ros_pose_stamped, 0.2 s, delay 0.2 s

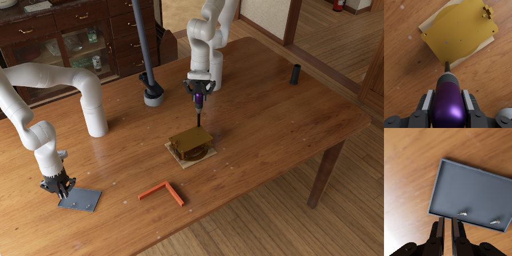R 389 -590 74, 0 0 -100, 43 90 0, 9. L 349 51 242, 0 -1 -100, -58 -81 1, 34. Camera 1343 -610 1194, -61 39 -69, 53 85 0
right_pose: {position: {x: 0.3891, y: -0.5900, z: 0.0736}, orientation: {x: 0.219, y: 0.976, z: 0.001, w: 0.000}}
right_gripper: {position: 0.0086}
left_pose: {position: {x: 0.3488, y: 0.0509, z: 0.2420}, orientation: {x: 0.952, y: -0.307, z: -0.001, w: 0.005}}
left_gripper: {position: 0.0338}

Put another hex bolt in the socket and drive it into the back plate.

right_pose: {position: {x: 0.3918, y: -0.5866, z: 0.0769}, orientation: {x: 0.299, y: 0.954, z: 0.002, w: 0.000}}
right_gripper: {position: 0.0136}
left_pose: {position: {x: 0.3483, y: 0.0516, z: 0.2340}, orientation: {x: 0.952, y: -0.307, z: -0.001, w: 0.008}}
left_gripper: {position: 0.0000}
